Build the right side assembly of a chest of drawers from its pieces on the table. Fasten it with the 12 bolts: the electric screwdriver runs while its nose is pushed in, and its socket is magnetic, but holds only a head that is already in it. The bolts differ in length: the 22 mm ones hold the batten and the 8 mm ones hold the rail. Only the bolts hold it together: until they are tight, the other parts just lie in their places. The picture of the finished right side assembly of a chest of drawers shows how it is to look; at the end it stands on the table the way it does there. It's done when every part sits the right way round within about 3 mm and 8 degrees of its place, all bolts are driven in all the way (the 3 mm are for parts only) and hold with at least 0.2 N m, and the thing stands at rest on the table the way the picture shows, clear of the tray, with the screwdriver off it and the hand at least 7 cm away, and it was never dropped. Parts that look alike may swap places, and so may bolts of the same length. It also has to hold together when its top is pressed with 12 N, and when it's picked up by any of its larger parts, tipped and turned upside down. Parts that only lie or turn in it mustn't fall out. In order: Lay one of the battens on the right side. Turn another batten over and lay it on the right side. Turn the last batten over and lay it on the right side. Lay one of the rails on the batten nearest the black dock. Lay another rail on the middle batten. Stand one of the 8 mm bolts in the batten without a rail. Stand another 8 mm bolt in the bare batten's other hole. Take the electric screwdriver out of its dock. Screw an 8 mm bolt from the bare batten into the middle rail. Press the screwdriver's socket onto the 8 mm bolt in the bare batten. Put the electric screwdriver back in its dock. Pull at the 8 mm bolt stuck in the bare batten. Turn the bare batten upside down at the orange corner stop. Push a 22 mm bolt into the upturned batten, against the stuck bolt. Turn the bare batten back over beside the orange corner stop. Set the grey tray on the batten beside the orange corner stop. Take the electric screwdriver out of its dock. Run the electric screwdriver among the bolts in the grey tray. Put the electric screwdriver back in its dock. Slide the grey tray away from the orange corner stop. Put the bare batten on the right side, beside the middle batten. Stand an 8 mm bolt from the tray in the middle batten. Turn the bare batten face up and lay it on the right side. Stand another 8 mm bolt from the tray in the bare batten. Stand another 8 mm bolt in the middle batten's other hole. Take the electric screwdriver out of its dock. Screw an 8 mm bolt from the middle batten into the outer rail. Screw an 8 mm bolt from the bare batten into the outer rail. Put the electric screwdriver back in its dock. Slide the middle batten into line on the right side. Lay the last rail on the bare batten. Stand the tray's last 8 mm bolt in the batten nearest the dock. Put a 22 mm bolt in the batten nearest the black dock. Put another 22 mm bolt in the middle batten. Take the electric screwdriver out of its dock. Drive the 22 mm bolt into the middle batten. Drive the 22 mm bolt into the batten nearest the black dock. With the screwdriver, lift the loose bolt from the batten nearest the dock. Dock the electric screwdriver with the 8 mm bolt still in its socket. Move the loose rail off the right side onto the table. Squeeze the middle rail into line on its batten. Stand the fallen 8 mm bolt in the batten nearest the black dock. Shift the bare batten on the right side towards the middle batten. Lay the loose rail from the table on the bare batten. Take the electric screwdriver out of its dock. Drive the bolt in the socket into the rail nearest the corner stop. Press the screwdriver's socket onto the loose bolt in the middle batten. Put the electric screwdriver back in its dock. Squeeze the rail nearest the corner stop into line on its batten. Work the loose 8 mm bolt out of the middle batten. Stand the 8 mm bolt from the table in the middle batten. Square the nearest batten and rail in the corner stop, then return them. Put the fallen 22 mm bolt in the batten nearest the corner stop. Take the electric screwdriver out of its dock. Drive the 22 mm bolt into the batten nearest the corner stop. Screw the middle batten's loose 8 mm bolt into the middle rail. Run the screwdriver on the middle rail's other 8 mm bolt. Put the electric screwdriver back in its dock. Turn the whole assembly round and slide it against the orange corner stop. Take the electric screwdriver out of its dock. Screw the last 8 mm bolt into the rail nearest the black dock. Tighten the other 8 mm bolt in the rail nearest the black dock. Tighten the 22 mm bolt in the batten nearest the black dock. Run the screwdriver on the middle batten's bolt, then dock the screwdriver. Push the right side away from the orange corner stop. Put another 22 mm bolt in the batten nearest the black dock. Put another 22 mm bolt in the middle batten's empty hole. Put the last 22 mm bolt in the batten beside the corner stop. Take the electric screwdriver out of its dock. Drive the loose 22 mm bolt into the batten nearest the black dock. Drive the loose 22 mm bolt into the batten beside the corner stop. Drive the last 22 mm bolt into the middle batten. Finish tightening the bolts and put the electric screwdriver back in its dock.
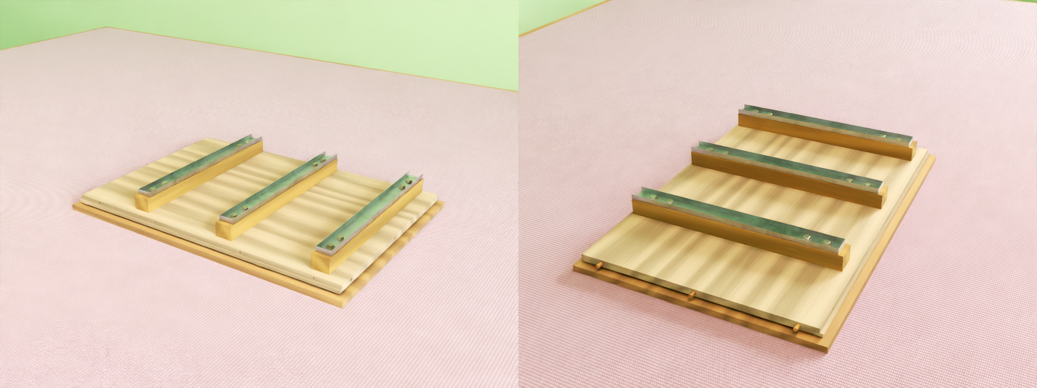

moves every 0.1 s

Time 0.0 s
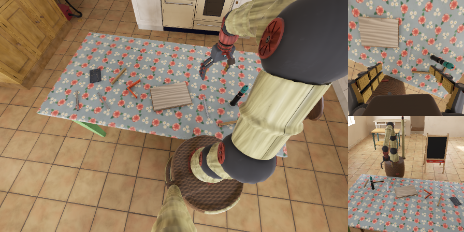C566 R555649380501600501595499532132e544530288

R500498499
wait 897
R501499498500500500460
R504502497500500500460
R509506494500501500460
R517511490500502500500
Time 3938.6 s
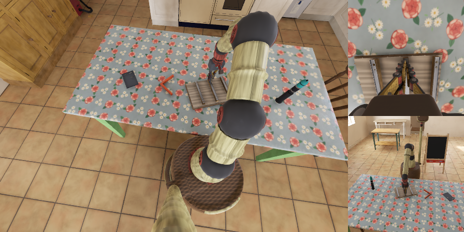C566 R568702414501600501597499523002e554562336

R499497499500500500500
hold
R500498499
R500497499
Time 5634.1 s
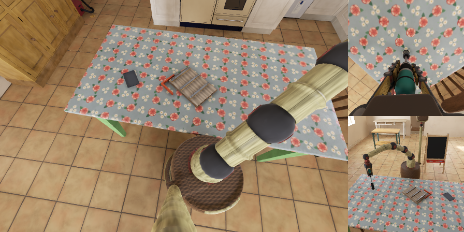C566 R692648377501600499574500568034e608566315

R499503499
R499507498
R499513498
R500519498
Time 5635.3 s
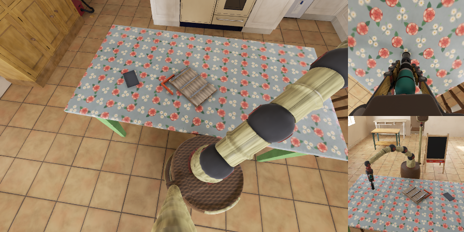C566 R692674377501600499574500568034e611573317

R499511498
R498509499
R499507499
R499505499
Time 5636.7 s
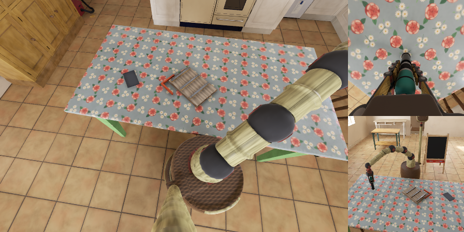C566 R692680377501600499574500568034e612575318

hold
hold
hold
hold
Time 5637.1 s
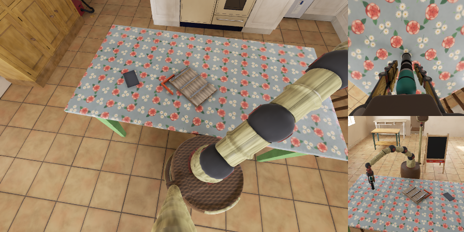C566 R692680377501600499574500568052e612575318

R500499499
R500498499
R500494499
R499489499
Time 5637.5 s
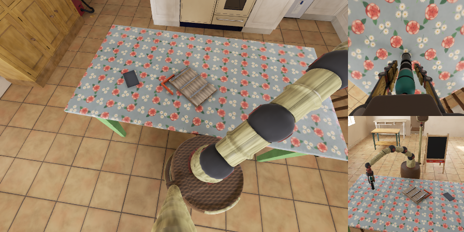C566 R692679377501600499574500568052e612575318

R499480498
R499473498
R499465498
R499459499
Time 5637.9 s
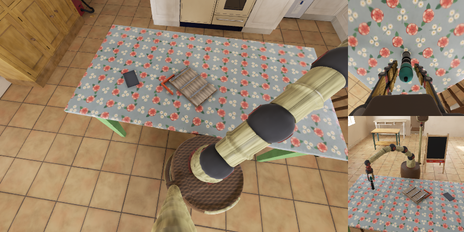C566 R692667377501600499574500568052e611571317

R500455500
R500456499
R499462498
R499468497
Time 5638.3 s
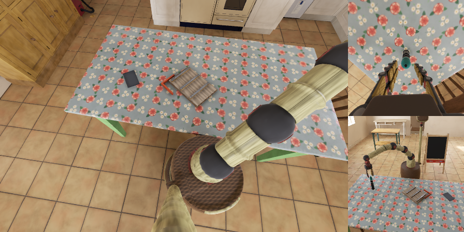C566 R692651377501600499574500568052e609566315

R499477498
R499484498
R499492499
hold
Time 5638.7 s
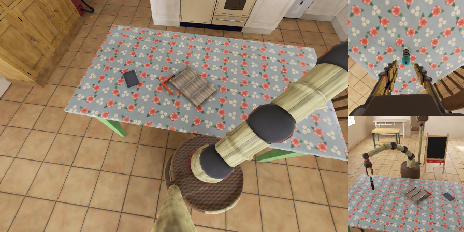C566 R692645377501600499574500568052e608565315

hold
hold
hold
hold
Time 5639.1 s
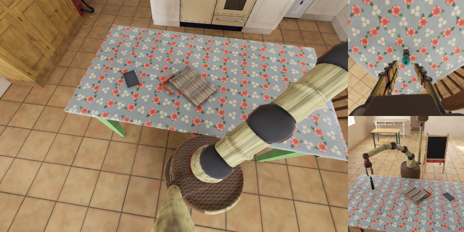C566 R692645377501600499574500568052e608565315

hold
hold
hold
hold
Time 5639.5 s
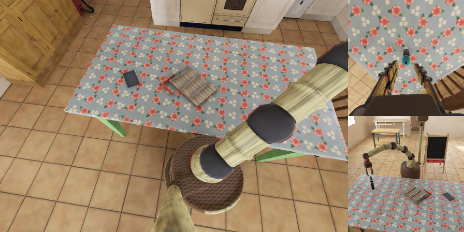C566 R692645377501600499574500568052e608565315

done
